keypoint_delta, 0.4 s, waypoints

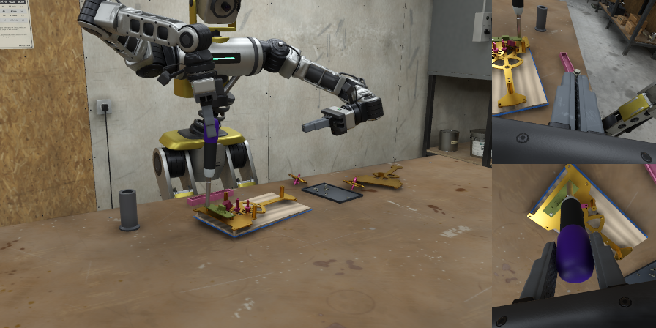R -83 223 1159, 15 99 1, -14 1 99, 34. L 170 265 1408, -93 21 -31, -31 0 95, 2. Base. Camera 450, 0 25 97, 100 1 0

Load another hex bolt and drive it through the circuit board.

R490503499507499510510498492 L500500500499500505501500497 B500500500
